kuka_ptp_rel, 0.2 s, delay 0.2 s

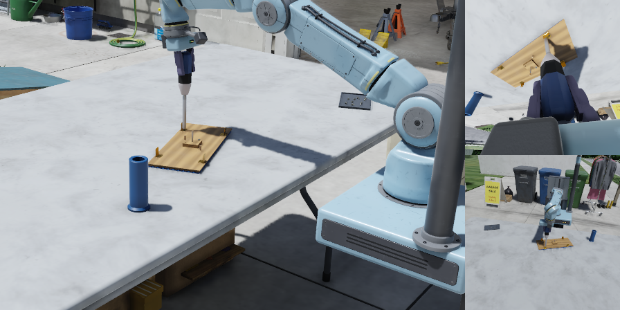R joints -4 60 -10 40 -28 111 -41, 722 5 179, -17 -1 -98, 4 -100 0, 33. Torso joints 458. Base. Camera -467 1405 680, 55 -75 -37, -80 -60 4

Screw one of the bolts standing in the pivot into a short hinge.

PTP_REL {A1 -0.04, A2 -0.24, A3 0.06, A4 0.69, A5 0.26, A6 -0.63, A7 0.30}
GRIP(0.0)
